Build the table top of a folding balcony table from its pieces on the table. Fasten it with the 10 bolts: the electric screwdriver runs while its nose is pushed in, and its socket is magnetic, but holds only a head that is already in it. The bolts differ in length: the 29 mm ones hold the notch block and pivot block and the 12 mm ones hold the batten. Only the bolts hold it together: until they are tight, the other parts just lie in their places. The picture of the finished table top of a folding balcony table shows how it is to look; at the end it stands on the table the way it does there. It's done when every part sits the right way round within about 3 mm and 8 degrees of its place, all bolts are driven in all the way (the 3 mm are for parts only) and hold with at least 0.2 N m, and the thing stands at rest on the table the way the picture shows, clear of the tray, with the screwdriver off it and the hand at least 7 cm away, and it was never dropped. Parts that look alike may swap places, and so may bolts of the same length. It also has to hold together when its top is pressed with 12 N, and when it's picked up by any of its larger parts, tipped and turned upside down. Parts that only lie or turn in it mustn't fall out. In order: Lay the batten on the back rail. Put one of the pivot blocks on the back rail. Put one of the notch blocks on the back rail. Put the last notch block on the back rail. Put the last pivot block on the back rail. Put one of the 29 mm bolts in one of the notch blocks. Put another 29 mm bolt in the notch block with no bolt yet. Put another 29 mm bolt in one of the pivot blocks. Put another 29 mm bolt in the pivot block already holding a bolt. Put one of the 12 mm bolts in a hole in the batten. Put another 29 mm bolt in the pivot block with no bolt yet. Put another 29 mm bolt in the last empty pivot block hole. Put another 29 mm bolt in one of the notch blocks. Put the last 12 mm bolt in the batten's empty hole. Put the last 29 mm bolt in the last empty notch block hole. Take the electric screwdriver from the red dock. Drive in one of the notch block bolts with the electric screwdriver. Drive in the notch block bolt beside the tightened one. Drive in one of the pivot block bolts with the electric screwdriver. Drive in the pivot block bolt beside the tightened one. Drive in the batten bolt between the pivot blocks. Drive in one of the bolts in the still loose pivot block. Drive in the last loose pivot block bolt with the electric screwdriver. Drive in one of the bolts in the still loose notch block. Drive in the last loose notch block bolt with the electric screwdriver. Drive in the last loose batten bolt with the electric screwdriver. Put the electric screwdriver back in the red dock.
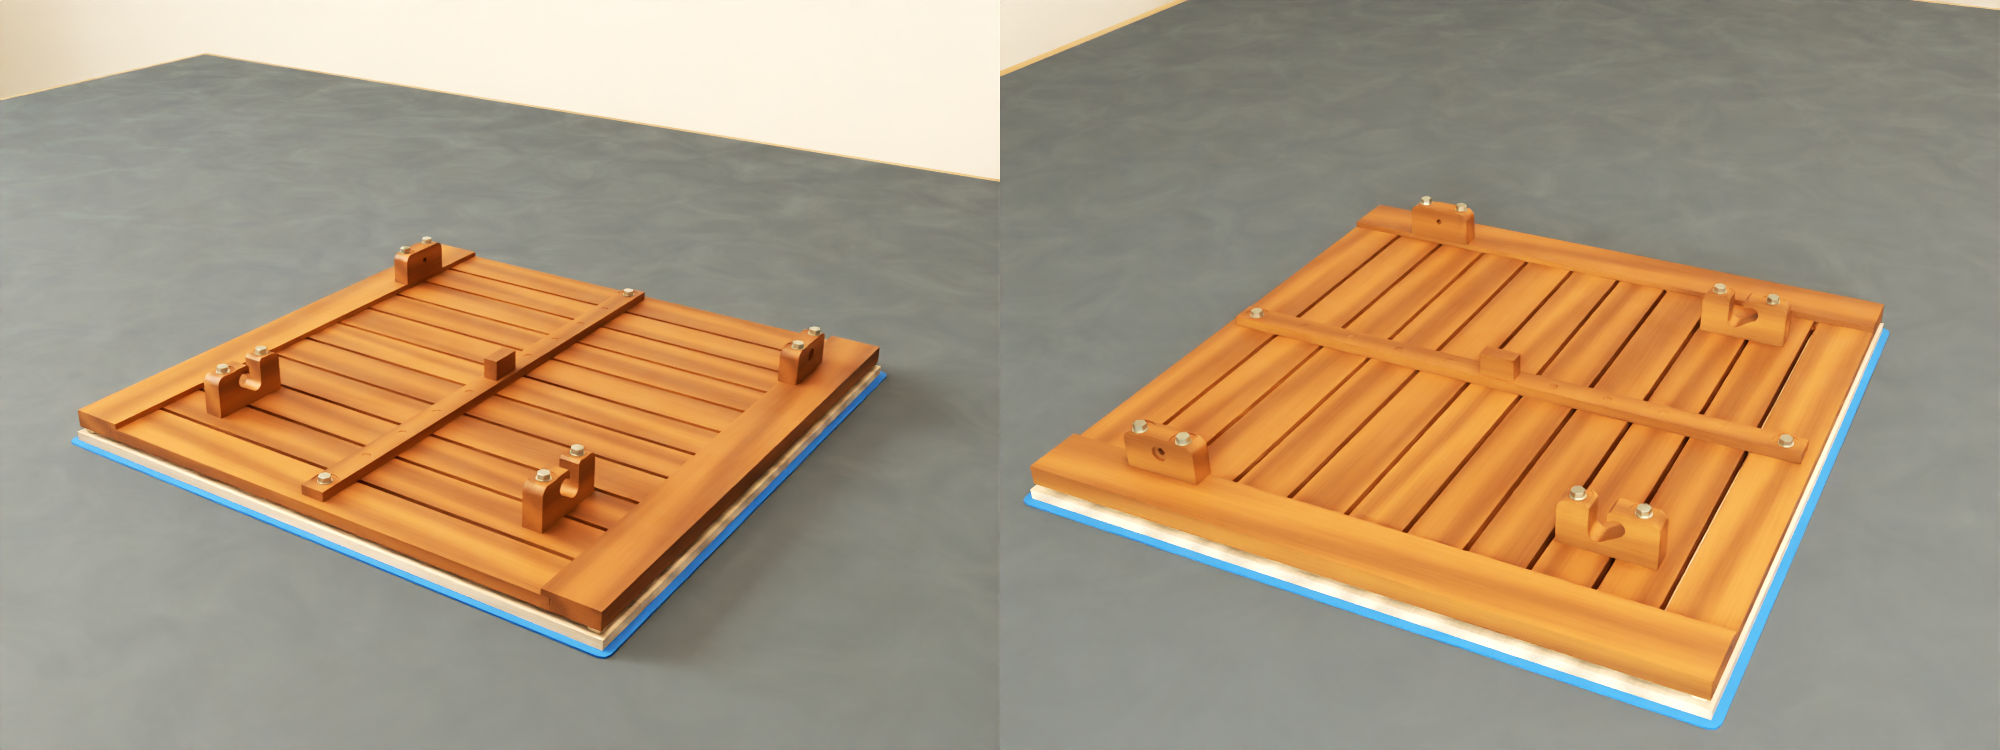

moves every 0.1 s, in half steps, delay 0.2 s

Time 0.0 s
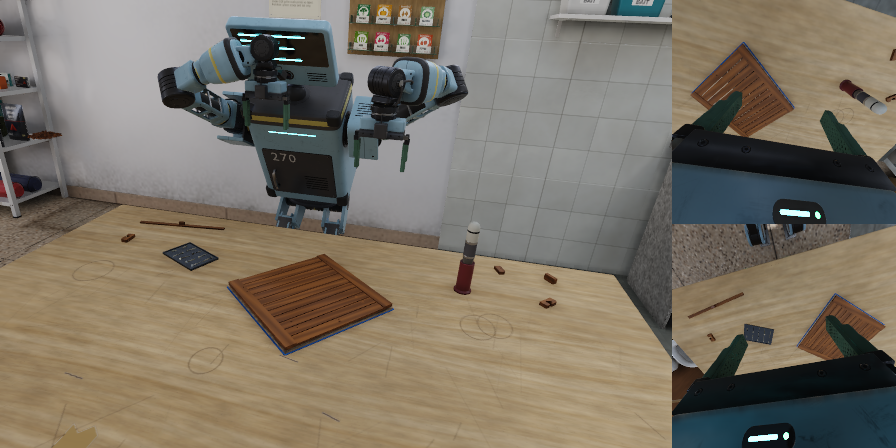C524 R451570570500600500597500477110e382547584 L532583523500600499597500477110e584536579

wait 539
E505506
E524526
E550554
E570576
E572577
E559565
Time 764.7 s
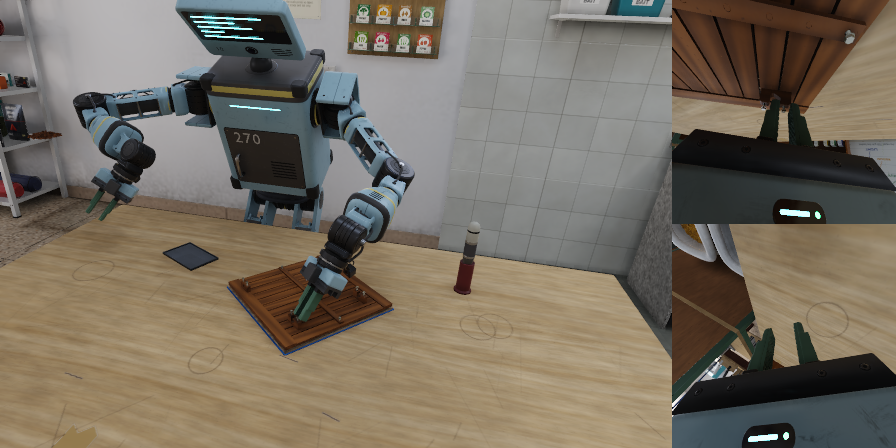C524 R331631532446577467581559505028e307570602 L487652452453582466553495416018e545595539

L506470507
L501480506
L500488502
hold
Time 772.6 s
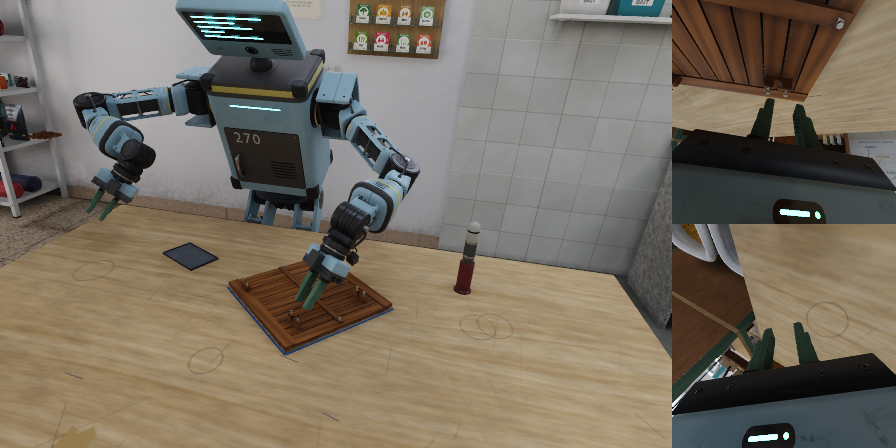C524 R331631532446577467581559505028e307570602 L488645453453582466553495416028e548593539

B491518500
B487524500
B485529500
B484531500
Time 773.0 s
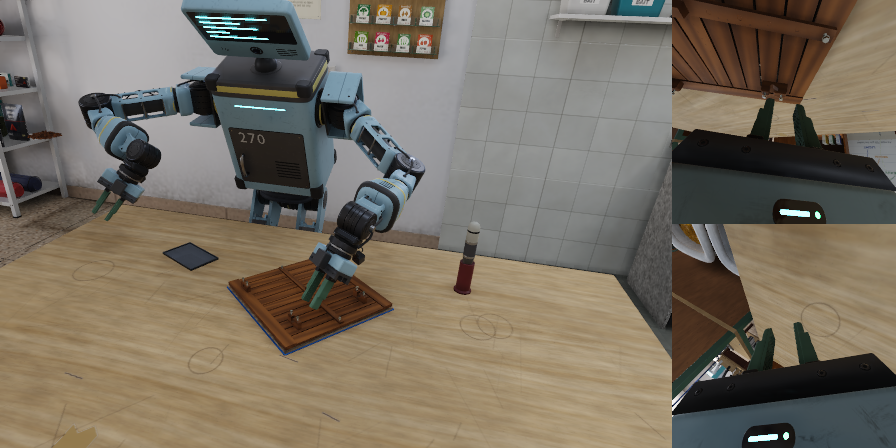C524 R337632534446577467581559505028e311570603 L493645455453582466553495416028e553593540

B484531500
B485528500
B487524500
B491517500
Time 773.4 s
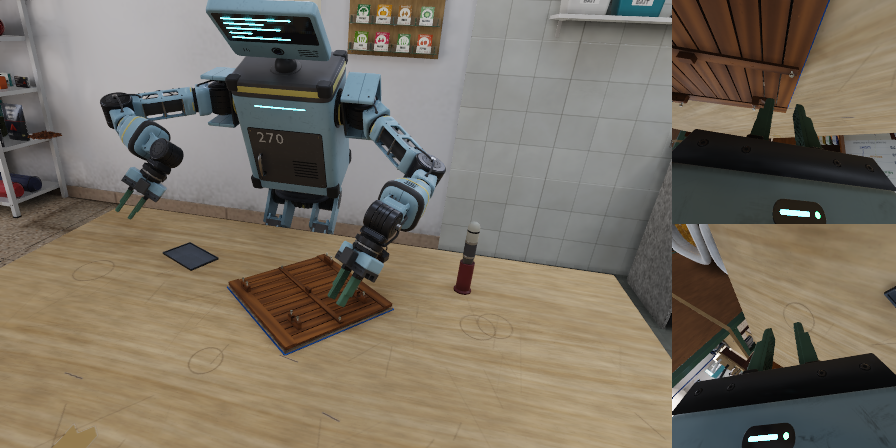C524 R354631538445577467581559505028e329570607 L510645459453582466553496416028e570593545

B495509500
hold
hold
hold
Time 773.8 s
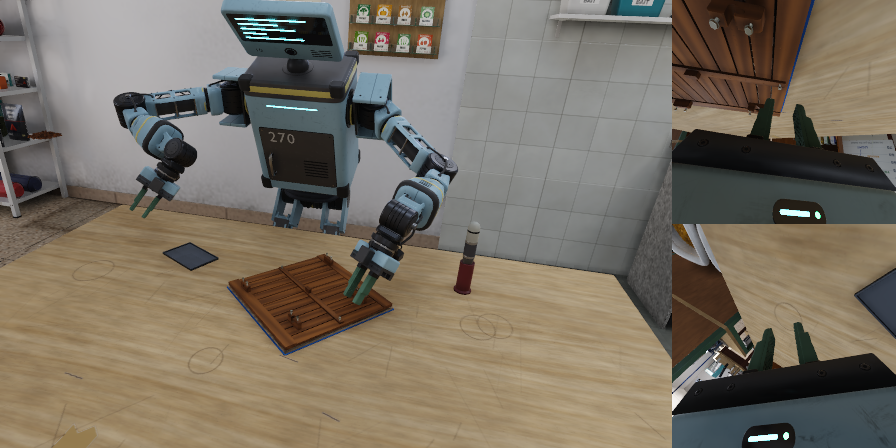C524 R359631539445577467581559505028e334570609 L516645460453582466553496416028e576593546

hold
hold
hold
hold
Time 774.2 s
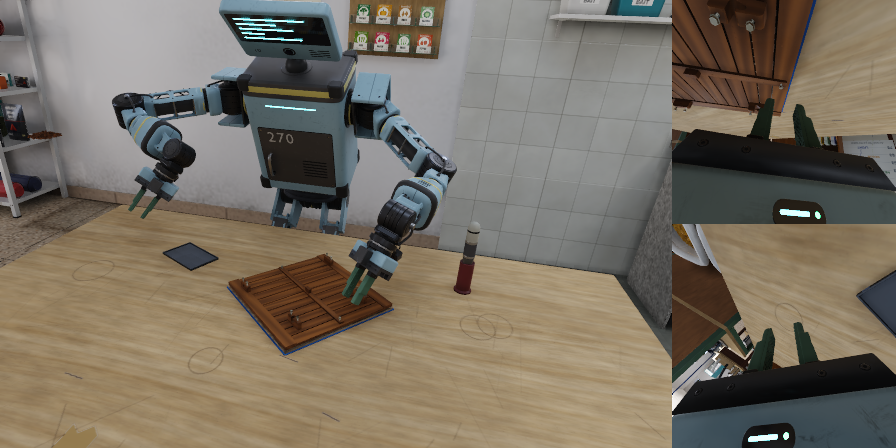C524 R359631539445577467581559505028e334570609 L515645460453582466553496416028e575593546

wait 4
L500496500
L505488503
L514476513499502496500
L525470541496508491500
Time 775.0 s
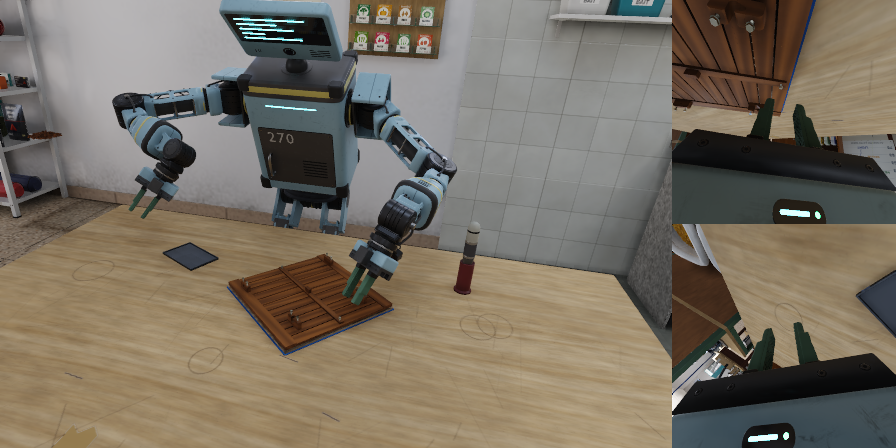C524 R359631539446577467581559505028e334570609 L515644460453582466553496416028e576592546

L535468568494512485500
L543468582495516479500
L546466586494518477500
L551466588496518476500
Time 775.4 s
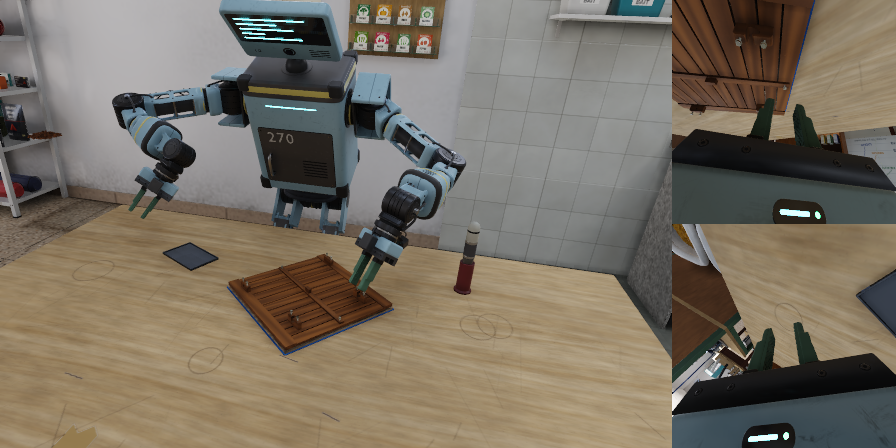C524 R359631539446577467581559505028e334570609 L522638471458584466547488413028e589587554

L554466588498518476500
L558466578498520476500
L565466571500520475500
L575462562502520473500
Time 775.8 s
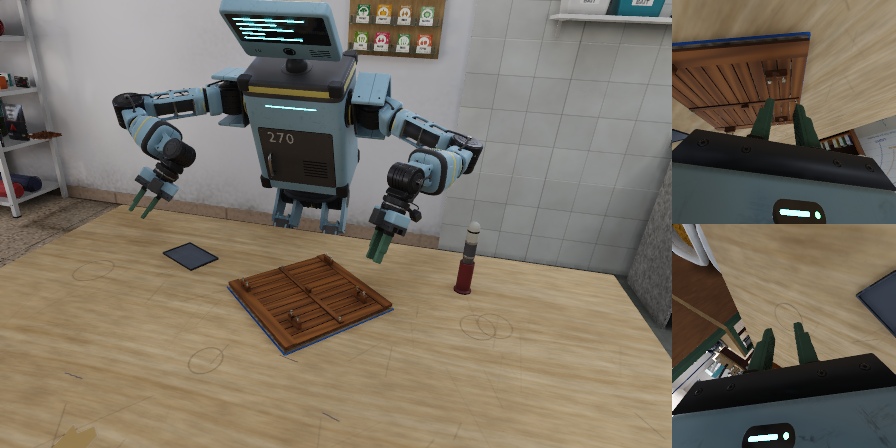C524 R359631539446577467581559505028e334570609 L531631487469589468534479409028e599580562

L583458552503522472505
L589456542508522473500
L592458531510520475509
L597460519511520477500
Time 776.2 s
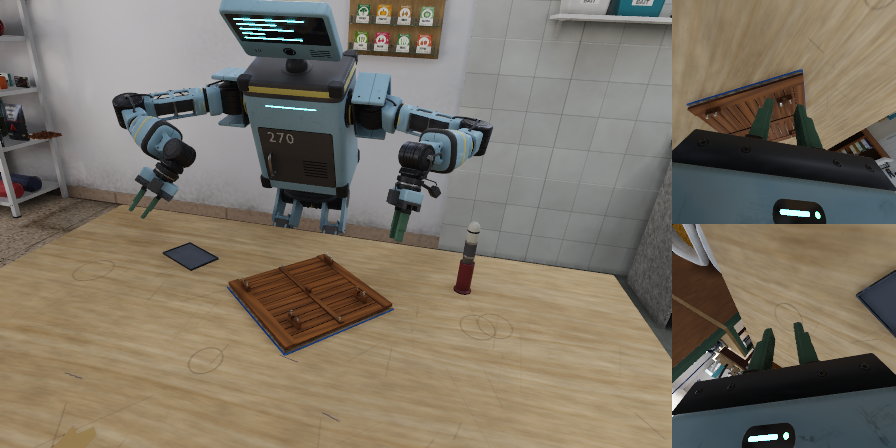C524 R359631539446577467581559505028e334570609 L547623501482594471515474405033e608569573

L601462510514520480509
L603462501517520486500
L600464496518520489505
L596466495518520491500
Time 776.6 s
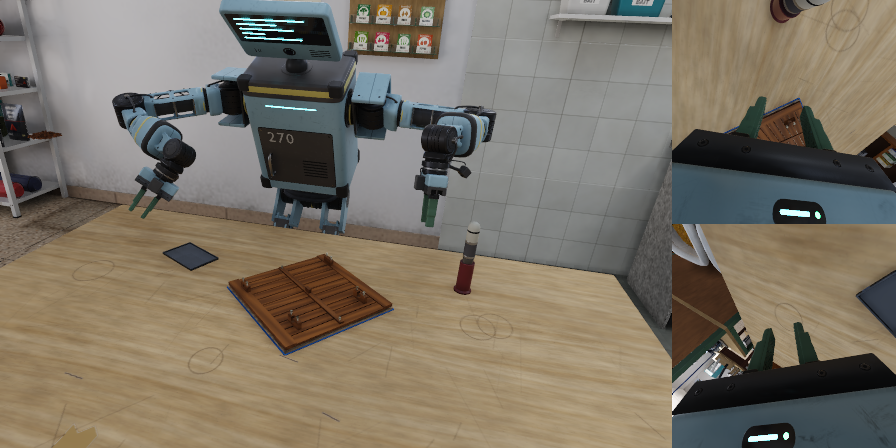C524 R359631539446577467581559505028e334570609 L568614506495598481496481402051e611562581

L587470495517518496500
L571478495514514499500
L552490493510510498500
L528506495
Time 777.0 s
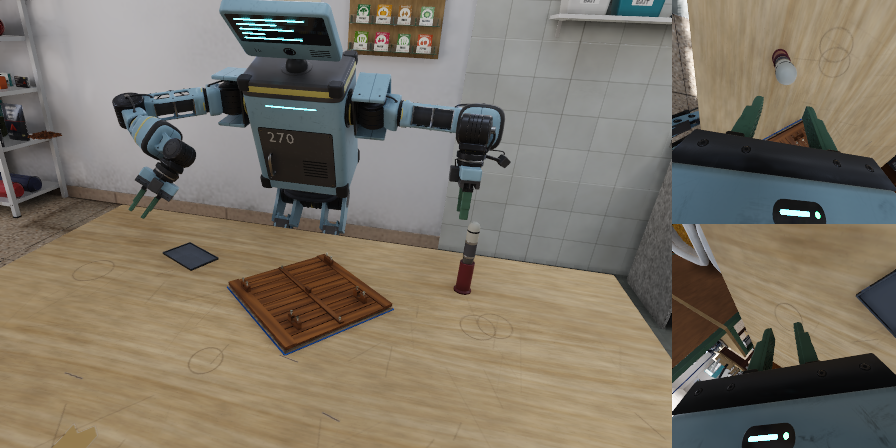C524 R359631539446577467581559505028e334570609 L591605505499600496480496402056e611562580

L510514500502502500500
L502510501
hold
hold
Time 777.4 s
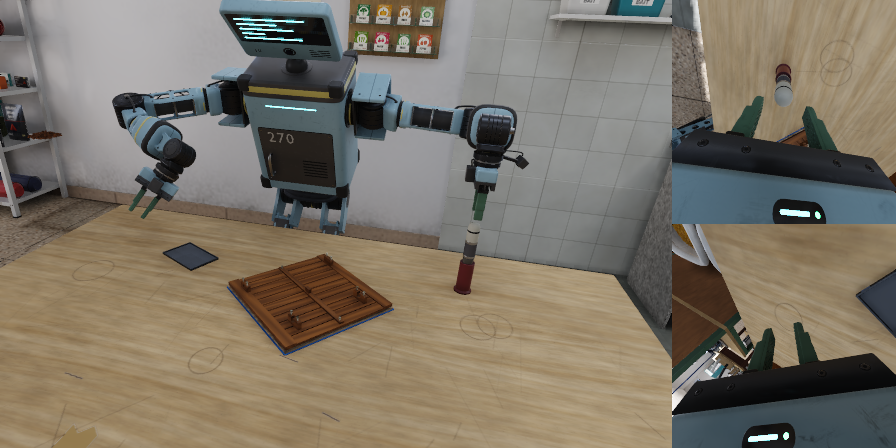C524 R359631539446577467581559505028e334570609 L597606504499600500476500403056e611563579

hold
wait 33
L500502500
L502514500
L502528500500500500503
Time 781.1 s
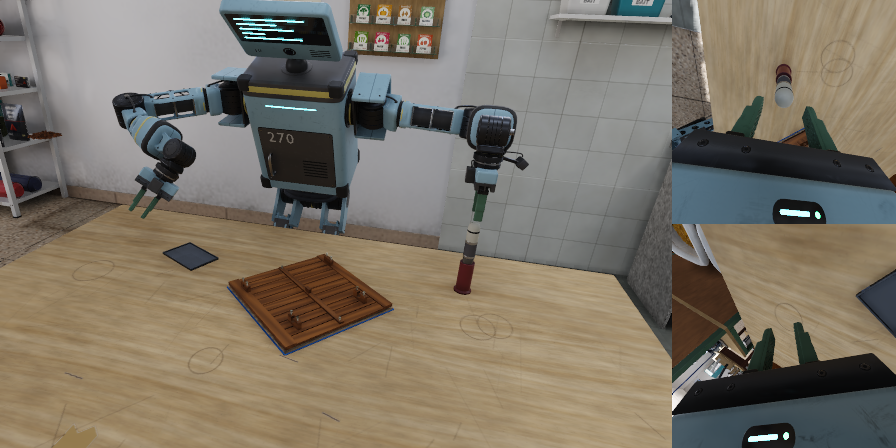C524 R359631539446577467581559505028e334570609 L596607504499600500476499403056e611563579

L500544498
L497556497500500500492
L498560500
L499556502500500500491
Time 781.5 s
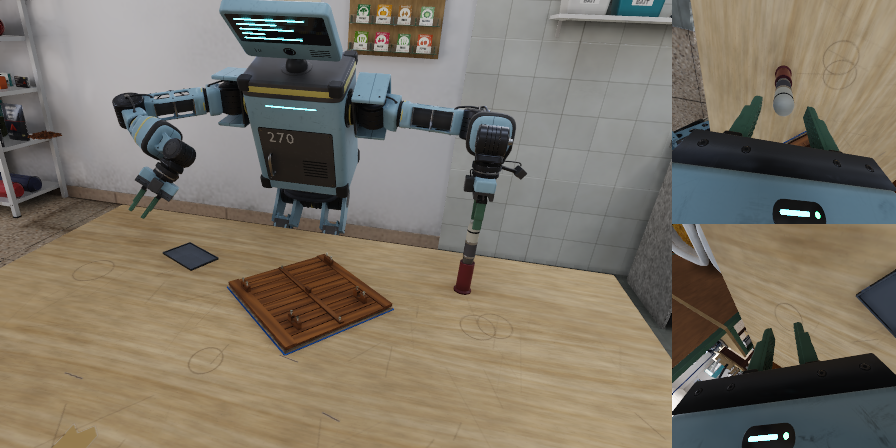C524 R359631539446577467581559505028e334570609 L596616504499600500476500403056e611564579

L499552502
L499548502
L500534500
L500522500
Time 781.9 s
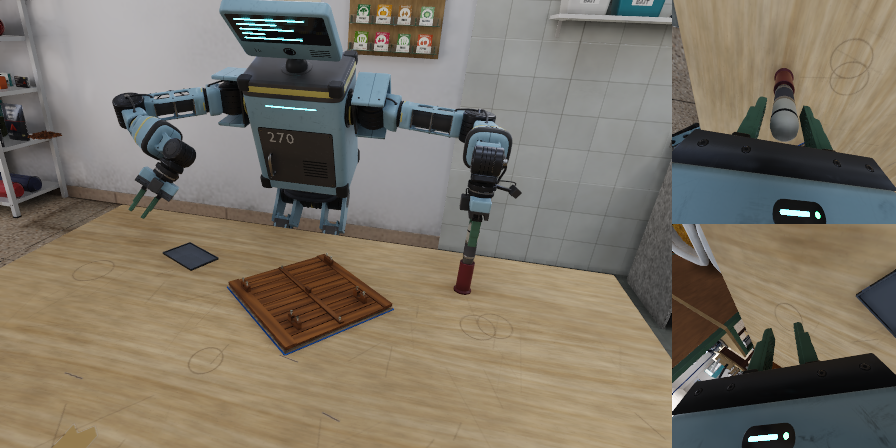C524 R359631539446577467581559505028e334570609 L596627504499600500476500403047e611565579

L500510500
L500504500500500498503
hold
L500500500500500500460
